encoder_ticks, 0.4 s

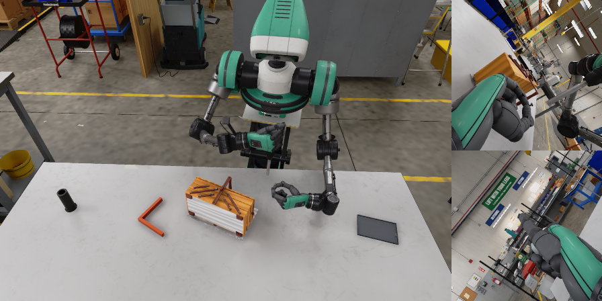R joints 53 16 -32 97 126 -56 32, 437 83 400, -72 66 21, 69 71 14, 0, tips 68 94 80, 21 33 68, 5 30 60, -11 27 55, -27 34 66. L joints 30 12 -1 79 105 -87 12, 496 78 152, -54 -84 10, -84 54 1, 0, tips 18 -41 106, 19 -53 107, 6 -45 63, -10 -43 56, -22 -42 51. Torso joints 204. Base. Camera 1273 101 1053, -70 -19 -69, -26 97 -1
2656,2234,1679,3150,3480,1411,2411,0,68,94,80,21,33,68,5,30,60,-11,27,55,-27,34,66,2386,2183,2041,2944,3247,1059,2184,0,18,-41,106,19,-53,107,6,-45,63,-10,-43,56,-22,-42,51,204,0,0,2048

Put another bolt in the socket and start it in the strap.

2659,2234,1677,3146,3481,1404,2409,0,64,96,80,22,34,64,5,32,58,-11,28,52,-28,35,63,2360,2196,1958,2984,3321,1131,2196,0,18,-46,103,19,-49,105,6,-44,63,-10,-44,55,-21,-41,51,204,0,0,2048
